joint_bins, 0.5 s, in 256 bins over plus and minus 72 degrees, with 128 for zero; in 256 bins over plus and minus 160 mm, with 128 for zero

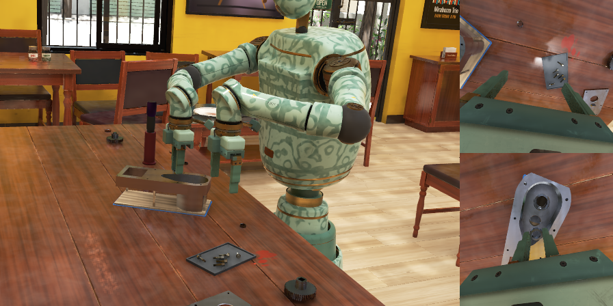R joints 83 -3 -83 70 108 -112 109, 491 73 877, 1 0 -100, 0 100 0, 25. L joints 76 64 -66 108 121 -118 82, 464 338 932, 0 0 -100, 1 100 0, 110. Torso joints 291. Base. Camera 1061 1613 1423, -41 -87 -29, -91 41 8

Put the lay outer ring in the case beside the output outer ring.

121 131 124 141 110 133 137 36 128 128 128 128 128 128 128 255 128 128 128 128
